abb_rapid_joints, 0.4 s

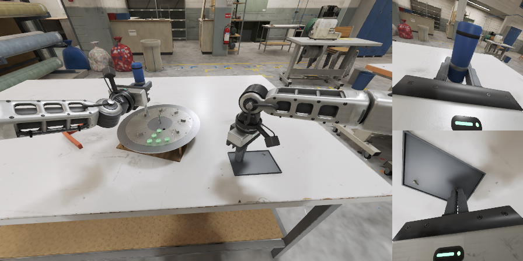R joints 90 40 -99 96 -91 82 -162, 465 -174 15, 0 0 -100, -62 79 0, 4. L joints 94 38 -112 88 -22 -38 -58, 691 146 182, 97 -26 -1, -26 -97 1, 34. Torso joints 274. Base. Head -4 38. Camera 126 -6 399, 79 -6 -62, -7 -100 0
T_ROB_R: MoveAbsJ [90.3,40.2,-98.5,96.4,-90.7,81.7,-161.9], vmax, fine, tool0;
T_ROB_R: g_MoveTo 4.1;
T_ROB_L: MoveAbsJ [94.4,38.0,-112.2,88.2,-22.1,-38.1,-57.6], vmax, fine, tool0;
T_ROB_L: g_MoveTo 33.6;
Set_torso [273.5];
Set_base [0.0,0.0,0.0];
Set_head [-4.1,38.1];

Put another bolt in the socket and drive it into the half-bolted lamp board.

T_ROB_R: MoveAbsJ [90.2,40.2,-98.6,96.3,-90.7,81.6,-162.0], vmax, fine, tool0;
T_ROB_R: g_MoveTo 0.5;
T_ROB_L: MoveAbsJ [93.4,37.9,-111.9,87.9,-23.6,-38.4,-56.9], vmax, fine, tool0;
T_ROB_L: g_MoveTo 0.0;
